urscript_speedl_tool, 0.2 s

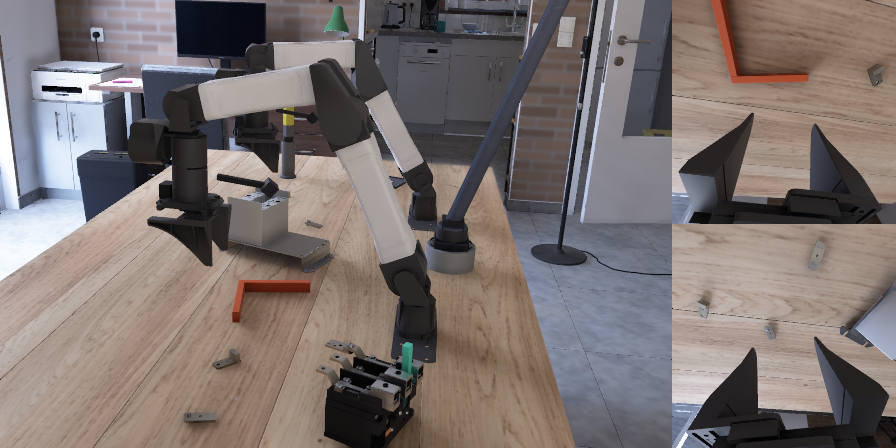R -135 408 1585, -4 100 0, 18 1 -98, 75. L -187 433 1080, -1 100 -3, -17 -3 -99, 75. Camera 1302, 1 33 94, 100 -3 0

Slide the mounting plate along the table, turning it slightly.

speedl(in_tool([-0.062, 0.190, -0.035, -0.05, -0.17, -0.87]), a=5) # right
rq_move(0) # right
speedl(in_tool([0.000, 0.000, 0.000, 0.00, 0.00, 0.00]), a=5) # left
rq_move(0) # left
